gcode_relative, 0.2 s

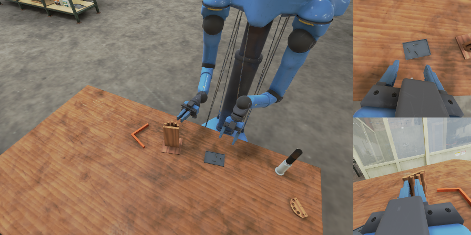R 480 -223 952, 98 -19 3, -19 -98 0, 16. L 439 49 864, 58 -8 -81, -17 -99 -2, 68. Base. Camera 1078 47 1724, -59 -29 -76, -43 90 -1

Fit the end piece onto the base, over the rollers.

T1 G91 G1 X-3.5 Y1.9 Z2.6
